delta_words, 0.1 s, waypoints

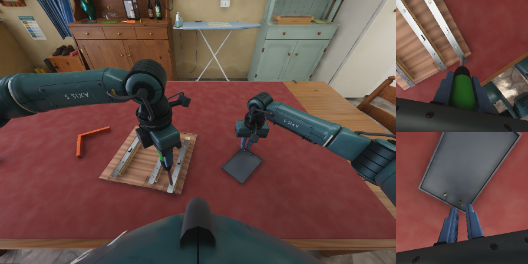R 199 491 412, 0 100 1, -100 0 2, 15. L -87 333 241, 0 100 -2, 60 -2 -80, 30. Base. Head 0 45. Camera 521, 0 71 71, 100 0 0

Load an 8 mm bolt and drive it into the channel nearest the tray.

R right 0 cw 1 tipleft 1 L down 2 close 30 B500500500 E501500
